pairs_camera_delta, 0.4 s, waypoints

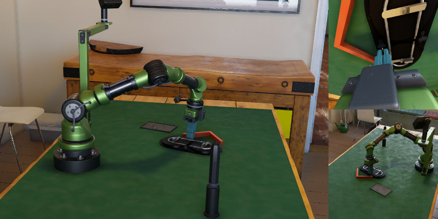R 111 106 1958, -12 94 33, -43 25 -87, 6. Camera 1449, 3 -96 -29

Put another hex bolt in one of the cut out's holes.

position x=+0 y=+4 z=+1 grip=-6
